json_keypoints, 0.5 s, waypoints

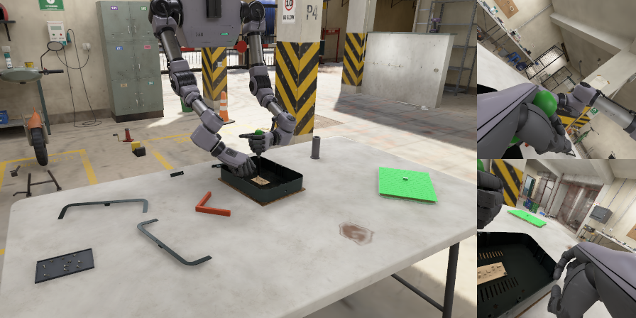R 589 -68 97, 0 31 -95, 71 67 22, 1, tips 16 35 108, 22 58 109, 5 44 74, -11 40 66, -27 38 59. L 443 -7 200, -29 -96 5, -96 28 -7, 5, tips 16 -18 127, 19 -33 115, 5 -43 77, -11 -39 75, -26 -36 72. Base. Camera 1686 -566 641, -86 37 -37, 40 92 -1
{"right": {"points": [589.6, -104.5, 211.2, 581.9, -74.8, 94.7, 596.9, -60.4, 99.3], "thumb": [15.7, 34.6, 108.3], "index": [21.9, 58.2, 109.4], "middle": [5.0, 43.6, 74.5], "ring": [-11.3, 40.1, 65.8], "little": [-27.1, 38.1, 59.2]}, "left": {"points": [477.7, 107.5, 194.2, 431.3, -3.7, 199.3, 454.9, -10.8, 201.1], "thumb": [15.6, -18.4, 127.4], "index": [19.3, -33.2, 115.4], "middle": [5.0, -43.1, 77.3], "ring": [-11.0, -38.8, 74.6], "little": [-26.4, -35.9, 72.1]}, "base": [0.0, 0.0, 0.000]}

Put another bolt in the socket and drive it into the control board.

{"right": {"points": [589.5, -104.5, 207.2, 581.9, -74.8, 90.7, 596.9, -60.5, 95.3], "thumb": [15.6, 34.5, 107.9], "index": [22.1, 58.3, 109.4], "middle": [5.0, 43.7, 74.7], "ring": [-11.5, 40.4, 65.3], "little": [-27.2, 38.1, 59.3]}, "left": {"points": [477.9, 107.5, 190.3, 433.8, -4.5, 194.9, 452.9, -10.1, 196.3], "thumb": [16.0, -23.5, 127.3], "index": [19.3, -31.6, 114.5], "middle": [5.0, -42.7, 74.1], "ring": [-11.0, -39.9, 65.7], "little": [-27.5, -37.3, 59.5]}, "base": [0.0, 0.1, 0.000]}
